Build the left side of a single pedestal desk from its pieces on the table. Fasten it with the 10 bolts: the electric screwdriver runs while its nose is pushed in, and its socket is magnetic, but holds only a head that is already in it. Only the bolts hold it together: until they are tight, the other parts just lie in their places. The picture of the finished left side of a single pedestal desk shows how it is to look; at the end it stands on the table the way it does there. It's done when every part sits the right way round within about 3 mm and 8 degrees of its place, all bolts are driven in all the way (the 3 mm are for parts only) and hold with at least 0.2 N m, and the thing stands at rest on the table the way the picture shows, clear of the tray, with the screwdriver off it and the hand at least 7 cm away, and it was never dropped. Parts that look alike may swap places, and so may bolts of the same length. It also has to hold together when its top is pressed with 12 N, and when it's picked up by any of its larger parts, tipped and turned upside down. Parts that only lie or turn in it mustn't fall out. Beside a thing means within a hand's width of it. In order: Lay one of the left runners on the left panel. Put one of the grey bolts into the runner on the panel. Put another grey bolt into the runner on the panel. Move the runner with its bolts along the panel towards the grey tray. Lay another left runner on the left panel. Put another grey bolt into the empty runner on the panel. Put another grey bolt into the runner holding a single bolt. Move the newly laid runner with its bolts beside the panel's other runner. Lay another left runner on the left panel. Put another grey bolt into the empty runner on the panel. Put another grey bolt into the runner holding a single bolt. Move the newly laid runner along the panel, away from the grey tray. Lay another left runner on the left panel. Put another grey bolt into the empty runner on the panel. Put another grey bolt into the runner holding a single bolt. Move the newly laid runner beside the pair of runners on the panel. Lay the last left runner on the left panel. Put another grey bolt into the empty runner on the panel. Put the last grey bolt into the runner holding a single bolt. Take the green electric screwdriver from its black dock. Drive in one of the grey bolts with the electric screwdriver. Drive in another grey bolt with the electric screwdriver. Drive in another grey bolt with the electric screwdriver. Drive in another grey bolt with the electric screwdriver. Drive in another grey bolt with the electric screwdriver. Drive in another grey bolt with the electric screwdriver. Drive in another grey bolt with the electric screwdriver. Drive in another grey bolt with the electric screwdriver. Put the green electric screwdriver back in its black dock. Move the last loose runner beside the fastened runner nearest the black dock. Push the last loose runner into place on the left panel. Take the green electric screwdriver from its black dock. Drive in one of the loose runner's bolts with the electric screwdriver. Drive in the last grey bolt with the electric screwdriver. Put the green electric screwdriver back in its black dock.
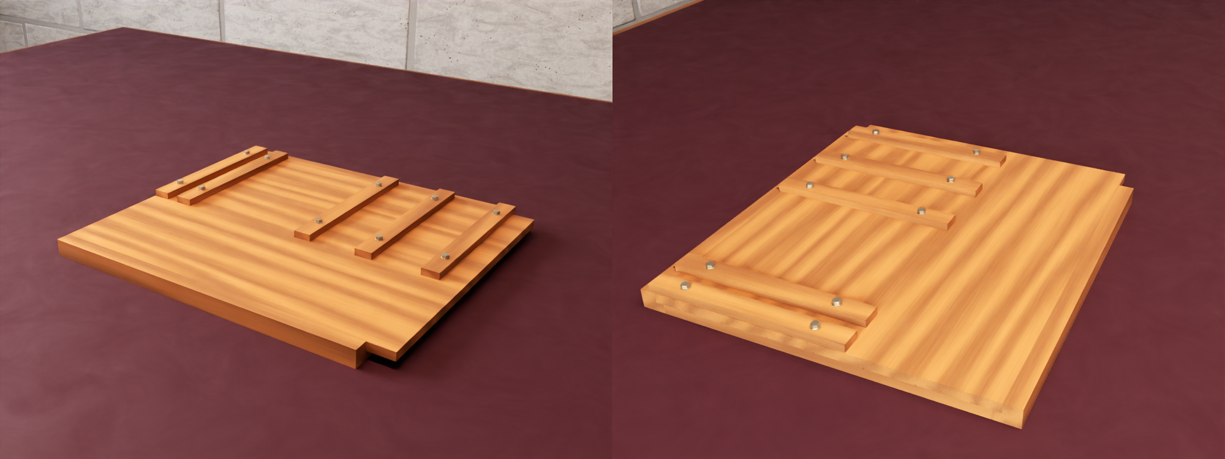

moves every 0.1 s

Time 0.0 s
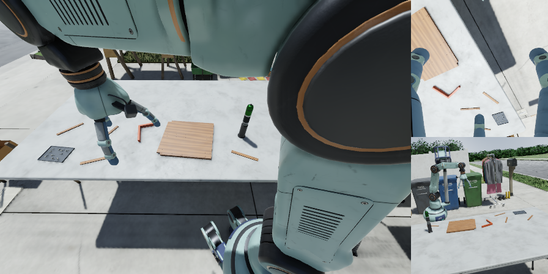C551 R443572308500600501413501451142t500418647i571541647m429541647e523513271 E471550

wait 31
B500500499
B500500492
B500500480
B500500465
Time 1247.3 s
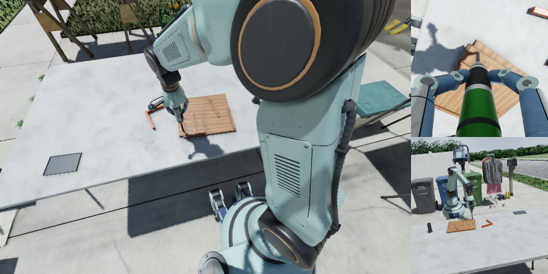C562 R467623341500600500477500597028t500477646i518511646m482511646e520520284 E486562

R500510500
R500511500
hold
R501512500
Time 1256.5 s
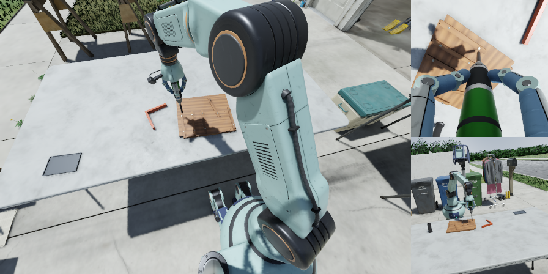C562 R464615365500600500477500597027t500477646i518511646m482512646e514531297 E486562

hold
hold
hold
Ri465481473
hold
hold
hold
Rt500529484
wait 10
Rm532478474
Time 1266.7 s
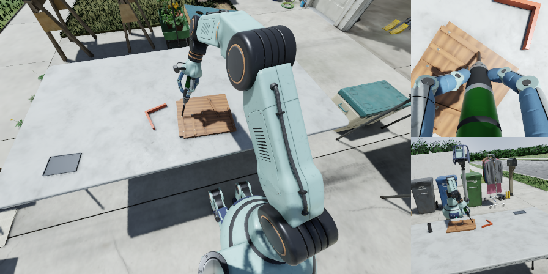C562 R475623375471592473474520595027t500477646i519510646m483513646e523544312 E486562

R504486490510500490500
R506484485515500485500
R508485484516501483500
R507486485514501485500i465481474
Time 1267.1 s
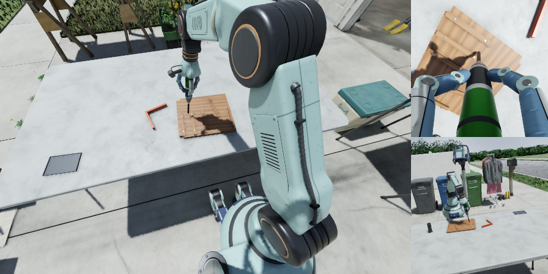C562 R478618370490599492477505597027t500477646i519510646m483513646e522531300 E486562

R504491490509500490500
R501495496504500495500
hold
hold
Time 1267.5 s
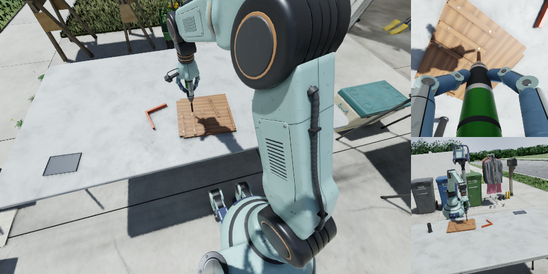C562 R479615368499600501477499597027t500477646i519510646m483513646e522527295 E486562

hold
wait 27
R500500500
R499502499
R498505498
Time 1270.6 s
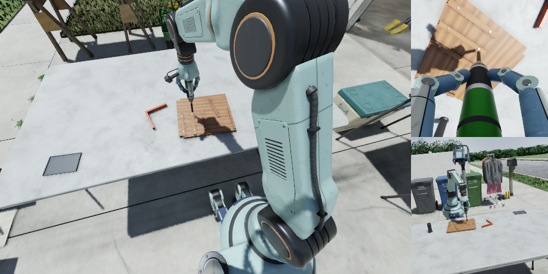C562 R479616368499600500477499597027t500477646i519510646m483513646e522527295 E486562

R498508498
R498508498i466480474
R499506498
R499504499
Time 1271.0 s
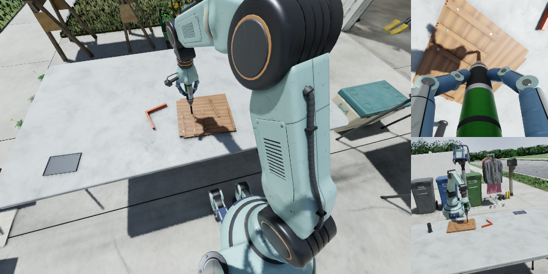C562 R478620367499600500477499597027t500477646i519509646m484513646e521528296 E486562

R500503500
R500503500i465481474
R500504500
R500505500m531478475
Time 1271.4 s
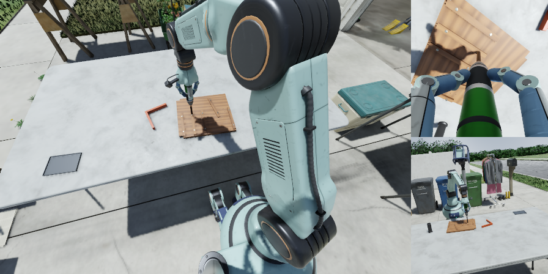C562 R478621367499600501477499597027t500477646i519509646m484513646e521528296 E486562

R501505500
R501506500
R500506500
R500506500
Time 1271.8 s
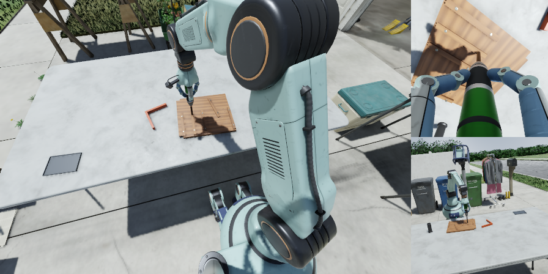C562 R478622367499600501477499597027t500477646i519509646m484513646e520528297 E486562

R500506500
R500506500
R500507500
R500508500
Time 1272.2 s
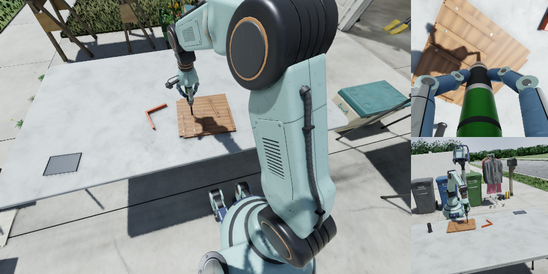C562 R478622367499600501477499597027t500477646i519509646m484513646e520528297 E486562

R500508500i465482474
R500509500
R500510500
R500510500
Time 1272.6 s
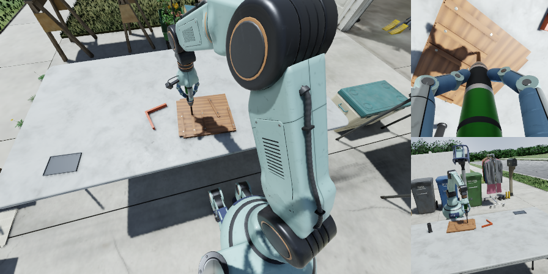C562 R478622367499600501477499597027t500477646i519509646m484513646e520528297 E486562

R500511500
R500512500
hold
R500513500
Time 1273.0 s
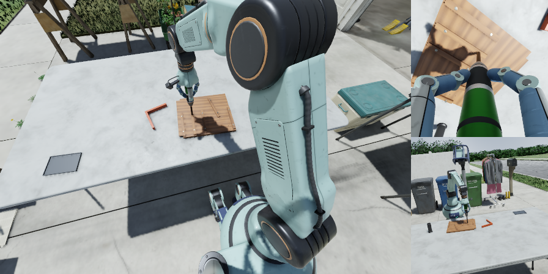C562 R478623367499600501477499597027t500477646i519509646m484513646e520529297 E486562

R499514500
hold
R500515501
R500516501
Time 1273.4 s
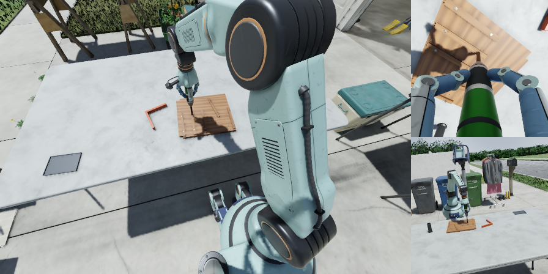C562 R478623367499600501477499597027t500477646i519509646m484513646e520529298 E486562

R500516500
R500517500
hold
R499518500
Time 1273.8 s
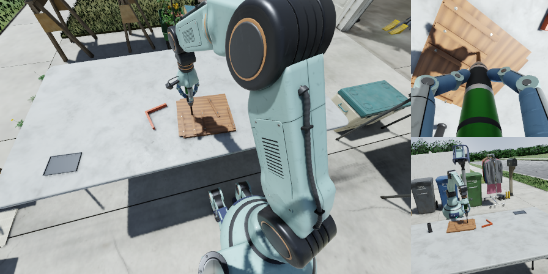C562 R478623367499600501477499597027t500477646i519509646m484513646e520529298 E486562

hold
R500518500
hold
hold
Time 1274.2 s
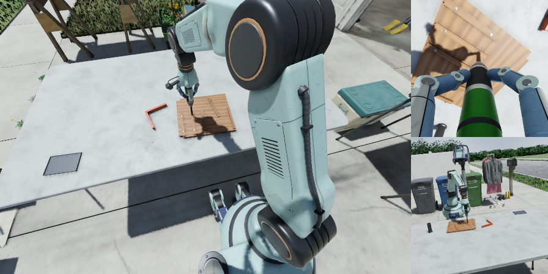C562 R478623367499600501477499597027t500477646i519509646m484513646e520529298 E486562

hold
hold
hold
hold
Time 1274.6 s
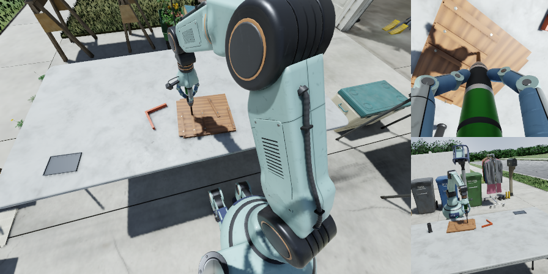C562 R478623367499600501477499597027t500477646i519509646m484513646e520529298 E486562

hold
hold
hold
hold
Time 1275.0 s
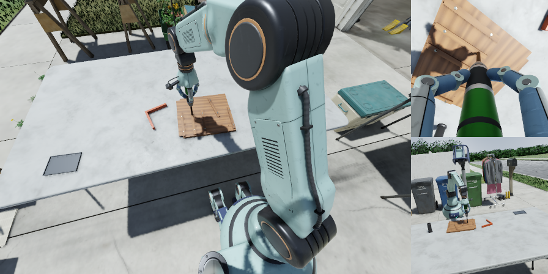C562 R478623367499600501477499597028t500477646i521507646m486515645e520529298 E486562

hold
hold
hold
hold
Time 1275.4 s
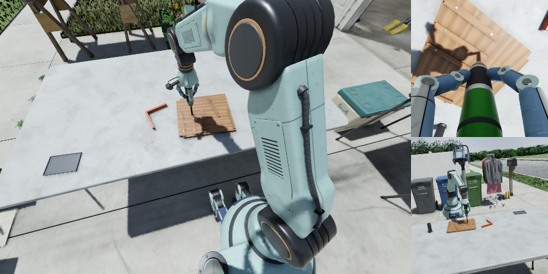C562 R478623367499600501477499597027t500477646i520508646m485514645e520529298 E486562

hold
hold
hold
Rt500528485i465483476m529479478
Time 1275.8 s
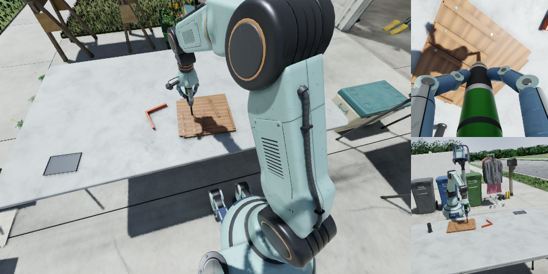C562 R478623367499600501477499597027t500477646i520508646m485514645e520529298 E486562

R500518500t500514494i482491491m515489491
Rt500499500i500500501m500500501
Rt500498500i502501500m498501500
Rt500496500i503502500m497502500
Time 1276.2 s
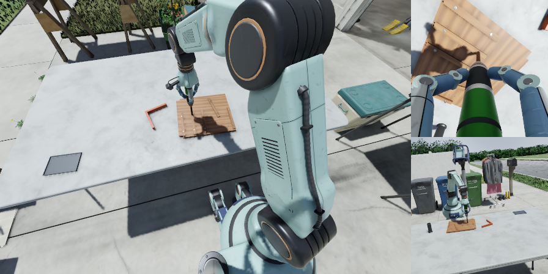C562 R478623368499600501477498597032t500474647i522509647m483515646e520529298 E486562

Rt500493500i506505500m492503500
Rt500493500i505506500m491502500
Rt500497500m493500501
Ri501502500
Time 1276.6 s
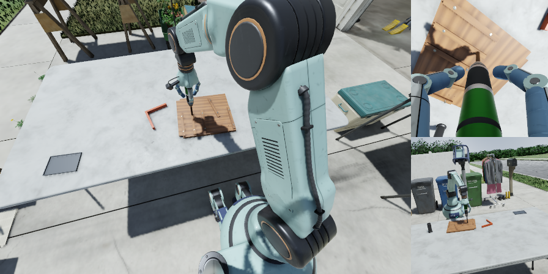C562 R478623368498600502477498597046t500468647i527515647m474517647e520529298 E486562

Rt500501500i500501500m499499500
Rt500501500m499499500
R500517499498500499500
hold
hold
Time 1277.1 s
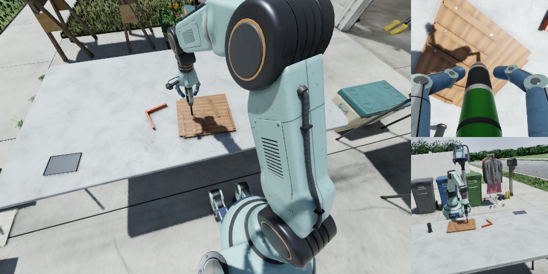C562 R478623367499600501477499597046t500469647i527515647m473516647e520529298 E486562

Rt500501500i499500500m501499500
Rt500505500i495498500m504497500
hold
Rt500505500i496497500m504498500
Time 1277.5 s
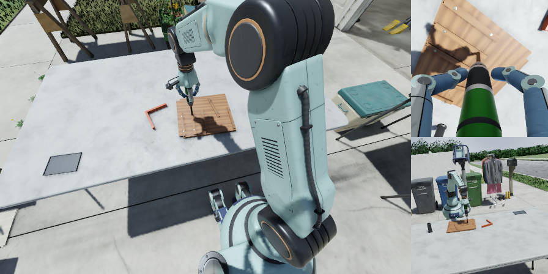C562 R478623367499600501477499597037t500473647i523513647m477513647e520529298 E486562

Rt500505500i496497500m504498500
Rt500505500i496497500m504498500
Rt500499500i495498500m504498500
Rt500502499i498499499m501499499
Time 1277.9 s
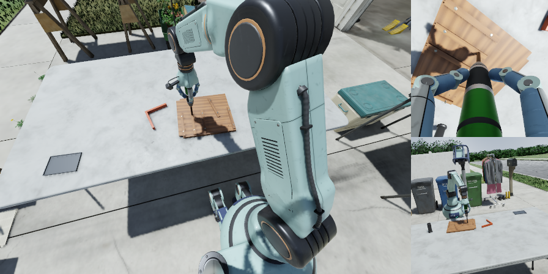C562 R478623367499600501477499597032t500475647i520512647m479512647e520529298 E486562

Rt500514494i484491492m516491492
Rt500525488i472484481m528484482
Rt500530483i465480473m534480474
hold
Rm533481475
Ri466481475
hold
hold
Ri466481474
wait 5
R500516500
R500512500
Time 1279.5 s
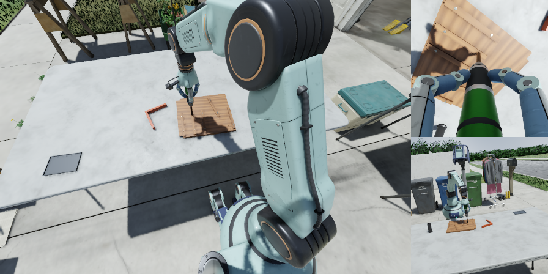C562 R478623367499600501477499597028t500477646i519511646m481511646e520529298 E486562

R500507501
R501502502499500500500
R503499504497500503500
R508499508494500506500
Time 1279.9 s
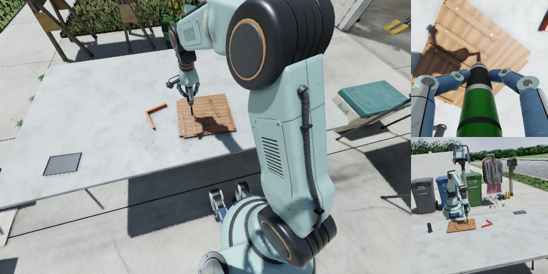C562 R478622368497600498477501597028t500477646i519511646m481511646e521529298 E486562

R512500512492500508500
R514502513491500510500
R514503513491500510500
R514504513491500510500
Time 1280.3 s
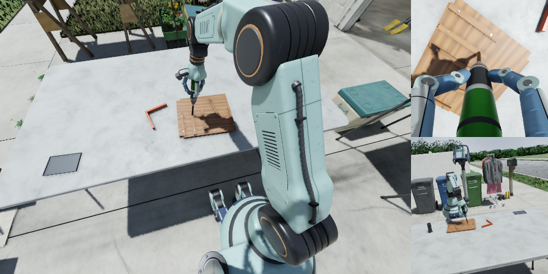C562 R483623372484598485476511597028t500477646i519511646m481511646e525534305 E486562

R513504513491500510500
R513505512491500509500
R510502509493500507500
R506497505497500504500
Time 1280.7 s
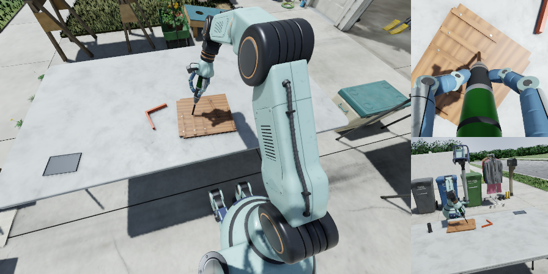C562 R488624377471592473475520595028t500478646i519511646m481511646e529542313 E486562

R503492500501500500500m534481475
R503488496505500495500i467480474
R505486491509500490500
R506484485514500485500
